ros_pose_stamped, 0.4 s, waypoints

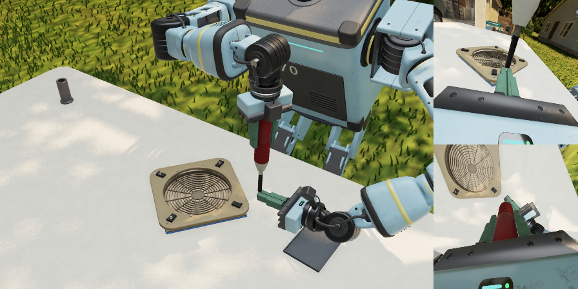R 449 82 247, 0 -1 -100, -88 47 0, 36. L 449 92 73, 0 -100 -9, -100 0 0, 1. Base. Camera 1142 477 837, -63 -48 -61, -59 81 -2
right_pose: {position: {x: 0.4489, y: 0.0823, z: 0.2468}, orientation: {x: 0.515, y: -0.857, z: 0.004, w: 0.004}}
right_gripper: {position: 0.0356}
left_pose: {position: {x: 0.4491, y: 0.0920, z: 0.0732}, orientation: {x: 0.522, y: -0.523, z: 0.477, w: 0.476}}
left_gripper: {position: 0.0006}
base: {forward: 0.0000, left: 0.0000, turn_left: 0.000}

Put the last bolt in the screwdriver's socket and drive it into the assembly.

right_pose: {position: {x: 0.4485, y: 0.0822, z: 0.2471}, orientation: {x: 0.504, y: -0.864, z: 0.003, w: -0.001}}
right_gripper: {position: 0.0256}
left_pose: {position: {x: 0.4495, y: 0.0911, z: 0.0732}, orientation: {x: 0.522, y: -0.521, z: 0.479, w: 0.476}}
left_gripper: {position: 0.0000}
base: {forward: 0.0000, left: 0.0001, turn_left: 0.000}
